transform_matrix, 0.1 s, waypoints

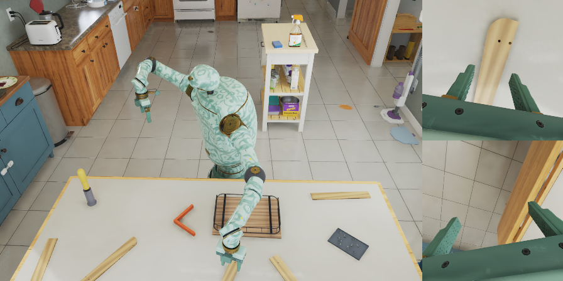R 440 -201 272, 0 1 -100, 0 100 1, 110. L 408 730 54, 1 0 -100, -64 77 0, 57. Base. Camera 795 1431 1305, -34 -72 -60, -89 45 -4
right matrix: -1.000 -0.002 0.004 0.440 -0.002 1.000 0.009 -0.201 -0.004 0.009 -1.000 0.272; gripper: 0.110
left matrix: -0.766 -0.642 0.011 0.408 -0.642 0.766 0.003 0.730 -0.010 -0.004 -1.000 0.054; gripper: 0.057
base: 0.000 0.000 0.000

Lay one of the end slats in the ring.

right matrix: -1.000 -0.003 0.004 0.440 -0.003 1.000 -0.001 -0.201 -0.004 -0.001 -1.000 0.271
left matrix: -0.767 -0.641 -0.001 0.409 -0.641 0.767 -0.002 0.730 0.002 -0.001 -1.000 0.021
base: 0.000 0.000 -0.001
